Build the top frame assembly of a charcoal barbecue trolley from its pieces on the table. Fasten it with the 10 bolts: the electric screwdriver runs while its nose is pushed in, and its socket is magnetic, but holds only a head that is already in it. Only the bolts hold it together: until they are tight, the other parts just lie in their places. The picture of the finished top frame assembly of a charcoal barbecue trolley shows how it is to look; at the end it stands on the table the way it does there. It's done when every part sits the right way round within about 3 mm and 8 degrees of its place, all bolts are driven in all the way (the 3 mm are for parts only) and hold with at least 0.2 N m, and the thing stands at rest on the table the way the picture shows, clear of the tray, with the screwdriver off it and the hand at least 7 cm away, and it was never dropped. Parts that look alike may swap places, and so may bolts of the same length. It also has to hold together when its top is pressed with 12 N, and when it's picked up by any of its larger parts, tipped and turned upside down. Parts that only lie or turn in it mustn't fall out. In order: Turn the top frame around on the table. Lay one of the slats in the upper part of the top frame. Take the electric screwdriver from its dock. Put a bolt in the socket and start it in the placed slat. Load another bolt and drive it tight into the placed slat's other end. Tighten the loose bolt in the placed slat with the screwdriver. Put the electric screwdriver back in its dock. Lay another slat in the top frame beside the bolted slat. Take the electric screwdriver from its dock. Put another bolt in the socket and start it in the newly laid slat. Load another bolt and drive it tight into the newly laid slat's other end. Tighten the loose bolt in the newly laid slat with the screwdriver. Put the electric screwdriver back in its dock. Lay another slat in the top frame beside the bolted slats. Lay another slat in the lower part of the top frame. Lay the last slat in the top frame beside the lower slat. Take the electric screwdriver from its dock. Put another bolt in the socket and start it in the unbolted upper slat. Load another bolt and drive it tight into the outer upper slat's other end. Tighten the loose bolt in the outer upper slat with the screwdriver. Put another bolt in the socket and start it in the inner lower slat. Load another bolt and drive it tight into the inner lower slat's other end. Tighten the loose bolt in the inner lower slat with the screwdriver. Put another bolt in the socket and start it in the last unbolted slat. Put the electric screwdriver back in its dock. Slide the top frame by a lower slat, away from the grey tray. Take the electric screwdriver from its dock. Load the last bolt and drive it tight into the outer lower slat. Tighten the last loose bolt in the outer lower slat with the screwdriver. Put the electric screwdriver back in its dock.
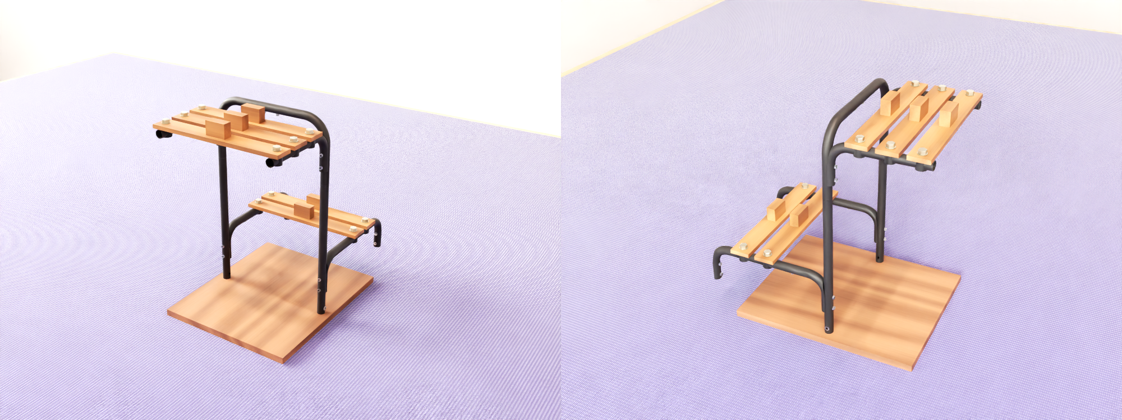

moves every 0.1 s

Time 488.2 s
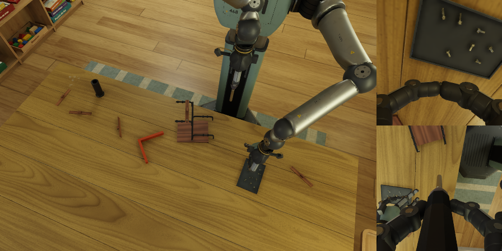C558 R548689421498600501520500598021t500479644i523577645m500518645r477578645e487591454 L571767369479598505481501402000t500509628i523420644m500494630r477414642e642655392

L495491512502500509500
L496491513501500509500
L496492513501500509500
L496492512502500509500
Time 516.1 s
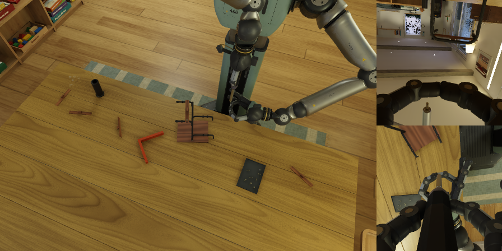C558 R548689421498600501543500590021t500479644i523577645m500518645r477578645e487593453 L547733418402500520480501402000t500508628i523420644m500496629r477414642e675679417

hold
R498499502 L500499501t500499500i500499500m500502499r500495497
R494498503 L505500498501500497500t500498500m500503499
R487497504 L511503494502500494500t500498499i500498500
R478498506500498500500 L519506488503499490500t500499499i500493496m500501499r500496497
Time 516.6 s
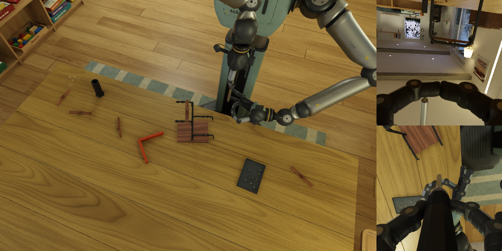C558 R545689422498600501542500591021t500479644i523577645m500518645r477578645e484593454 L551735416402505520480505402000t500508628i523418643m500496630r477410639e677677418

R469499508500496500500 L526509483504498485500t500501500i500486492m500498500r500496497
R461501511500493500500e469499519 L532512478505497482500t500504501i500482488m500493501r500490492
R457503512500490499500 L535514476505497480500t500502501i500488491m500496501
R454505513500488499500 L538515474506496479500t500505501i500494495m500494501
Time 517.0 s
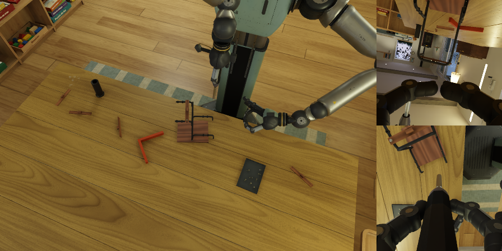C558 R528691426499600501531500595021t500479644i523577645m500518645r477578645e471593462 L565741406406530517487517402002t500511629i523402633m500491630r477404635e684667420

R454505512500487500500e467503525 L538514474506495480500t500502500i500496496m500498500
R454505512500486500500 L539514474505495480500t500505500i500496496m500495500
R457505512500486500500 L538513474505494480500t500502500m500499500r500496497
R462505512500487500500 L538513474504493479500t500505500i500498498m500496500
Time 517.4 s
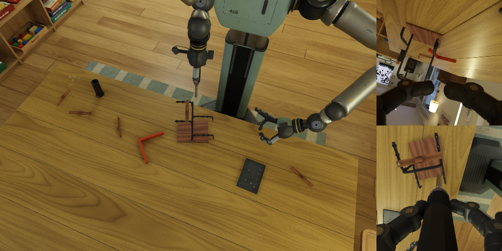C558 R509694430499600500511500599021t500479644i523577645m500518645r477578645e456596473 L583748394417555513503526404010t500514629i523402633m500487631r477401633e689659423

R469505509500490500500e482504519 L538514475504492479500t500502500i500495496m500499500r500496496
R479504507500494500500 L538514475503491480500t500504500m500496500r500497497
R489502505500497501500 L537514475503491481500t500501500i500494495m500499500
R496501503 L536513474502491481500t500504500i500497497m500496500
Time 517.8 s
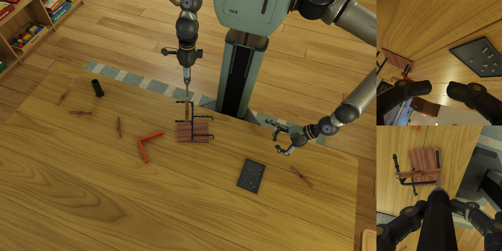C558 R501696433499600500502500600021t500479644i523577645m500518645r477578645e450597479 L600755383435576506523528407015t500517629i523398630m500484631r477398629e690655423

R499501501 L536513473502490480500t500502500m500499500e493495490
R500501501 L537514473501489480500t500505500m500496500
L538515474500489481500t500502500m500499500
L538515476499489481500t500504501m500496500
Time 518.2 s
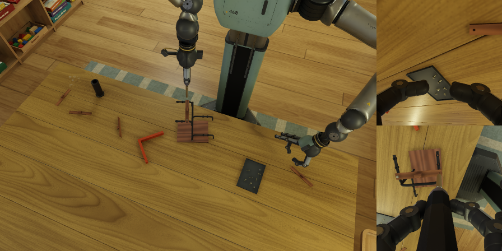C558 R501696432499600500502500600021t500479644i523577645m500518645r477578645e450598479 L617762371459591499545519413022t500521628i523397629m500481631r477398629e688654420

L536513476499489482500t500501501m500499500
L532511478498489484500t500504500m500496500
L528510482498490486500t500501500m500499500
L520507488498493489500t500503500m500497500
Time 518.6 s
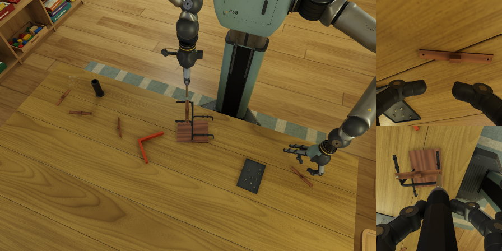C558 R501696433498600500502500600021t500479644i523577645m500518645r477578645e450598479 L631767361480598492561506421027t500523629i523397629m500478631r477398629e685655416

R500499502 L512504492498496493500
L505501497499498497500m500498500
hold
Lt500501500
hold
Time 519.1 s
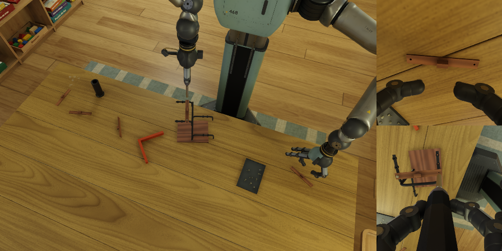C558 R501696433499600500502500600021t500479644i523577645m500518645r477578645e450598479 L633768360485598491563503422031t500525629i523397629m500476631r477398629e683655415

hold
hold
hold
hold
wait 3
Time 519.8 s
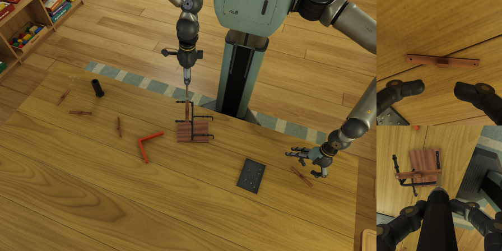C558 R501696433499600500502500600021t500479644i523577645m500518645r477578645e450598479 L633768360485598491563503422031t500525629i523397629m500476631r477398629e683655415

hold
hold
hold
hold
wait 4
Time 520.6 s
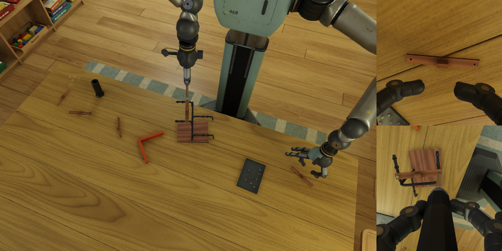C558 R501696433499600500502500600021t500479644i523577645m500518645r477578645e450598479 L633768360485598491563503422031t500525629i523397629m500476631r477398629e683655415

hold
hold
hold
hold
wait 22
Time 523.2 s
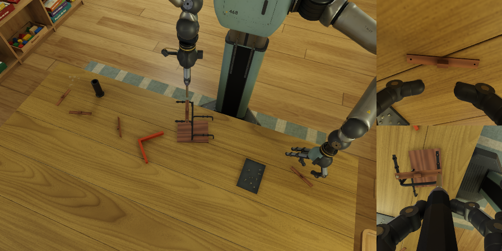C558 R501696433499600500502500600021t500479644i523577645m500518645r477578645e450598479 L633768360485598491563503422031t500525629i523397629m500476631r477398629e683655415

hold
hold
R500501501
R499504501
R499506501
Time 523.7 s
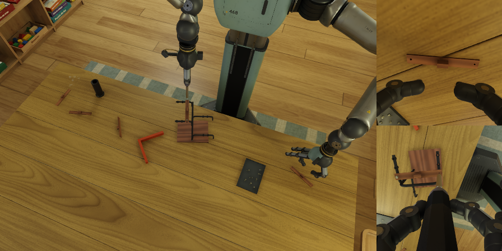C558 R501698432498600500502500600021t500479644i523577645m500518645r477578645e450598479 L633768360485598491563503422031t500525629i523397629m500476631r477398629e683655415

R499506502
R499504502
R499503502499499500500
hold
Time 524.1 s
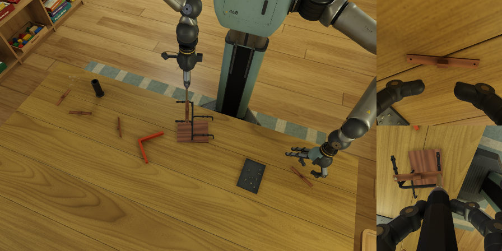C558 R501700432498600500502500600021t500479644i523577645m500518645r477578645e450600478 L633768360485598491563503422031t500525629i523397629m500476631r477398629e683655415

hold
hold
hold
hold
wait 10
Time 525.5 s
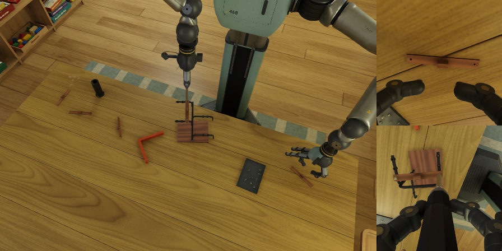C558 R501700432498600500502500600021t500479644i523577645m500518645r477578645e450600478 L633768360485598491563503422031t500525629i523397629m500476631r477398629e683655415

hold
hold
hold
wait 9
R500500502
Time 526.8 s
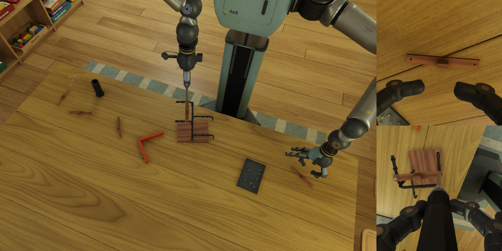C558 R501700432498600500502500600021t500479644i523577645m500518645r477578645e450600478 L633768360485598491563503422031t500525629i523397629m500476631r477398629e683655415

R500501502
hold
R499500502
R499500502
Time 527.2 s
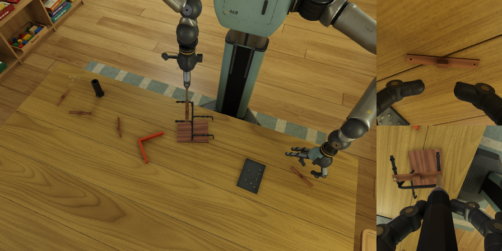C558 R501701433498600500502500600021t500479644i523577645m500518645r477578645e450600478 L633768360485598491563503422031t500525629i523397629m500476631r477398629e683655415

R500500502
R500500501
hold
R499500501
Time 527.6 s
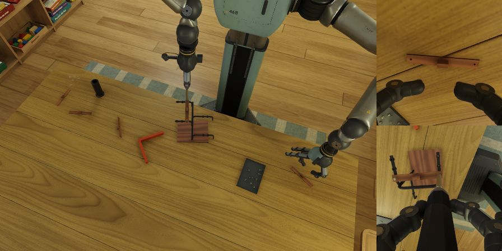C558 R501702433498600500502500600021t500479644i523577645m500518645r477578645e450601477 L633768360485598491563503422031t500525629i523397629m500476631r477398629e683655415

hold
R500499502
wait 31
R499499502
R499500502
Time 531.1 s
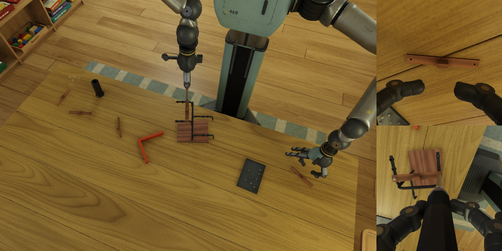C558 R501702433498600500502500600021t500479644i523577645m500518645r477578645e450601477 L633768360485598491563503422031t500525629i523397629m500476631r477398629e683655415

R499501502
R499501501
R499501501
hold
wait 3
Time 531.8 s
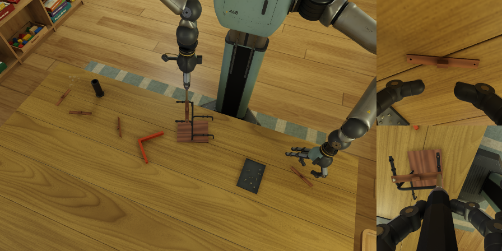C558 R501703433498600500502500600021t500479644i523577645m500518645r477578645e450601477 L633768360485598491563503422031t500525629i523397629m500476631r477398629e683655415

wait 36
R500497502
R500496502
R501497501
hold
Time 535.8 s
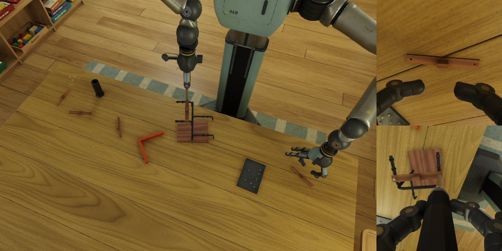C558 R501702433498600500502500600021t500479644i523577645m500518645r477578645e450601477 L633768360485598491563503422031t500525629i523397629m500476631r477398629e683655415

R500500501
R500501501
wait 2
R499499502
hold
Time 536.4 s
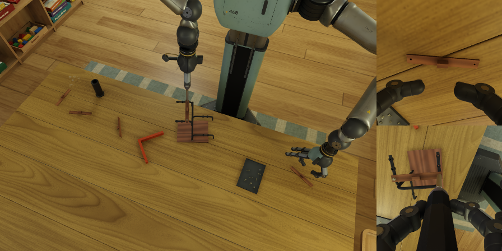C558 R501703433498600500502500600021t500479644i523577645m500518645r477578645e450601477 L633768360485598491563503422031t500525629i523397629m500476631r477398629e683655415

hold
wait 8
R500500501
hold
hold
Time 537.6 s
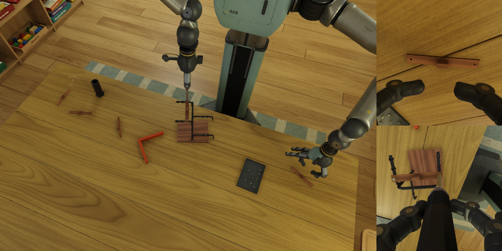C558 R501703432498600500502500600021t500479644i523577645m500518645r477578645e450602476 L633768360485598491563503422031t500525629i523397629m500476631r477398629e683655415

hold
hold
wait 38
R499499501
R499497502
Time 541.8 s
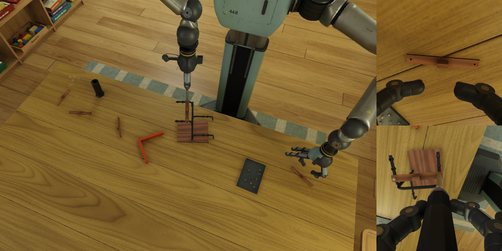C558 R501703432498600500502500600021t500479644i523577645m500518645r477578645e450602476 L633768360485598491563503422031t500525629i523397629m500476631r477398629e683655415

hold
R500497502
R501499502
R501501501e501499497
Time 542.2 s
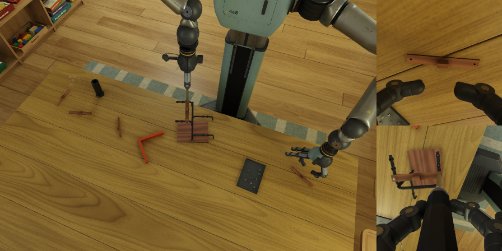C558 R501703433498600500502500600021t500479644i523577645m500518645r477578645e450601477 L633768360485598491563503422031t500525629i523397629m500476631r477398629e683655415

R500502501
hold
hold
hold
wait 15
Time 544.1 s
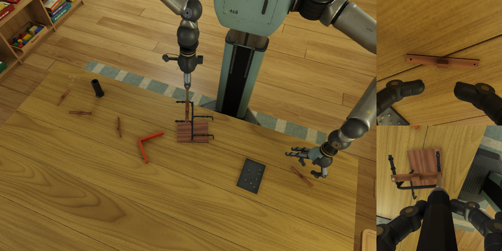C558 R501703432498600500502500600021t500479644i523577645m500518645r477578645e450601476 L633768360485598491563503422031t500525629i523397629m500476631r477398629e683655415

hold
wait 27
R499501502
R499503502
R499504502
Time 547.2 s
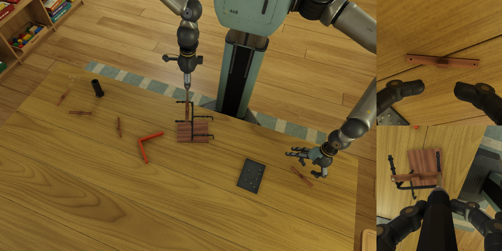C558 R501703433498600500502500600021t500479644i523577645m500518645r477578645e450601476 L633768360485598491563503422031t500525629i523397629m500476631r477398629e683655415

R499504502
L499499501
R499503502
hold
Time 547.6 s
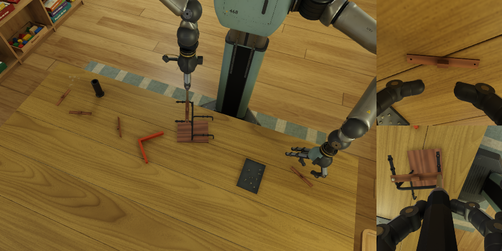C558 R501704433498600500502501600021t500479644i523577645m500518645r477578645e450602476 L633768360485598491563503422031t500525629i523397629m500476631r477398629e683655415

hold
hold
hold
hold
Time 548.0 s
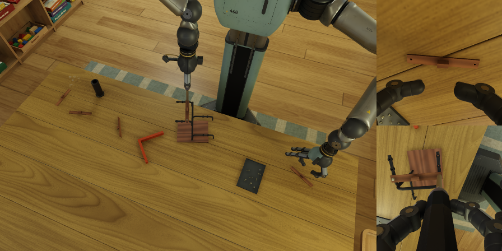C558 R501704433498600500502500600021t500479644i523577645m500518645r477578645e450602476 L633768360485598491563503422031t500525629i523397629m500476631r477398629e683655415

hold
hold
hold
hold
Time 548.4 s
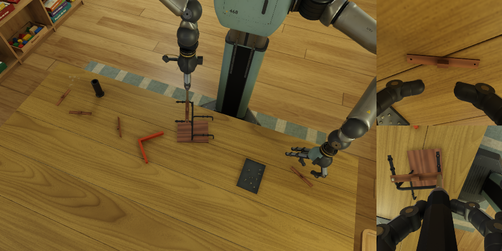C558 R501704433499600500502500600021t500479644i523577645m500518645r477578645e450602476 L633768360485598491563503422031t500525629i523397629m500476631r477398629e683655415

hold
R500499502
R500498502
hold
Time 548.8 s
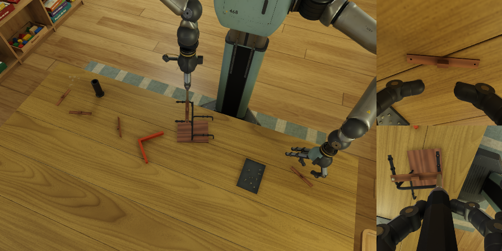C558 R501703433498600500502500600021t500479644i523577645m500518645r477578645e450601476 L633768360485598491563503422031t500525629i523397629m500476631r477398629e683655415

hold
hold
hold
hold
hold
R499500501
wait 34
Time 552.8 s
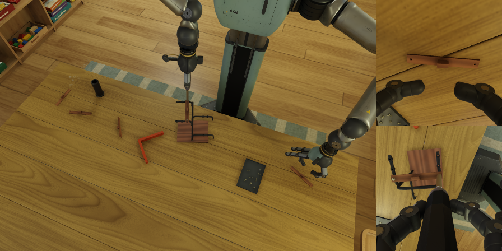C558 R501703433498600500502500600021t500479644i523577645m500518645r477578645e450601476 L633768360485598491563503422031t500525629i523397629m500476631r477398629e683655415

R499501503499500499500
R499504505498500498500
R498507506497500498500
R497509506496500498500
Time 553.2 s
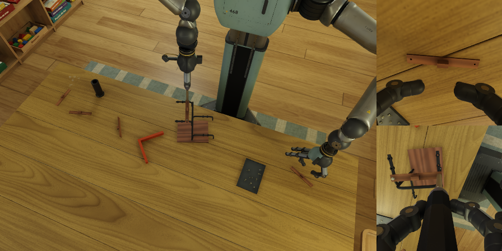C558 R501704434500600497502503600021t500479644i523577645m500518645r477578645e448603478 L633768360485598491563503422031t500525629i523397629m500476631r477398629e683655415

R497510506496500498500
R498511506496500498500m500471486
R499513505497500498500
hold
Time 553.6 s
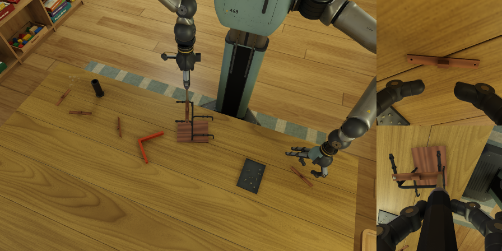C558 R501705435502600491502509600021t500480644i523577645m500518645r477578645e444604482 L633768360485598491563503422031t500525629i523397629m500476631r477398629e683655415

R498513502t500519492
hold
R499513501
hold
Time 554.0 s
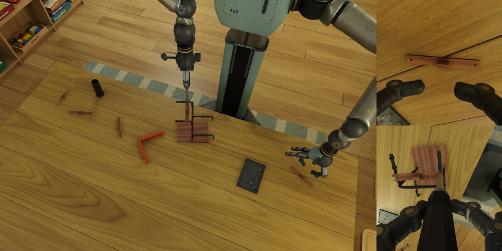C558 R501705435502600491502509600021t500480644i523577645m500519645r477578645e444605482 L633768360485598491563503422031t500525629i523397629m500476631r477398629e683655415

R499513501
hold
R499513501
hold
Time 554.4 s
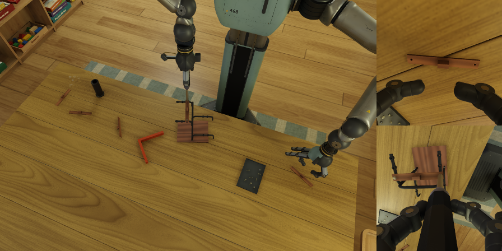C558 R501705435502600491502509600021t500480644i523577645m500519645r477578645e444605482 L633768360485598491563503422031t500525629i523397629m500476631r477398629e683655415

hold
hold
hold
hold
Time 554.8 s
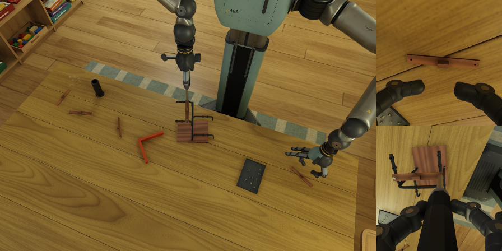C558 R501705435502600491502509600021t500480644i523577645m500519645r477578645e444605482 L633768360485598491563503422031t500525629i523397629m500476631r477398629e683655415

hold
hold
hold
hold
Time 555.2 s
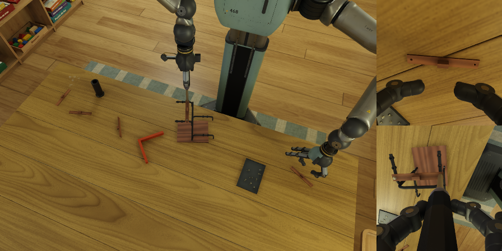C558 R501706435502600491502509600021t500480644i523577645m500519645r477578645e444605482 L633768360485598491563503422031t500525629i523397629m500476631r477398629e683655415

hold
hold
hold
hold
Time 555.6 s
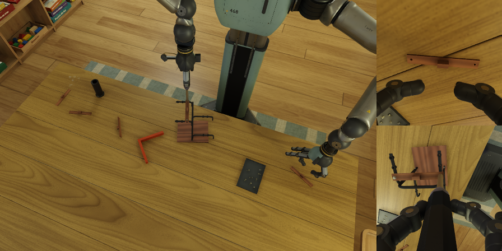C558 R501706435502600491501509600021t500480644i523577645m500519645r477578645e444605482 L633768360485598491563503422031t500525629i523397629m500476631r477398629e683655415

hold
hold
hold
hold
